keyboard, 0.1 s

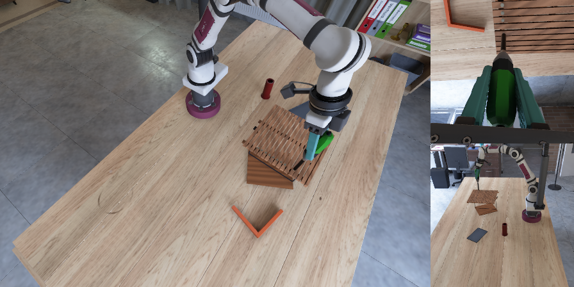R 250 417 221, 21 96 -21, 71 0 70, 31. Camera 725, 0 87 50, 100 0 0

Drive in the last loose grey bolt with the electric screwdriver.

> x30
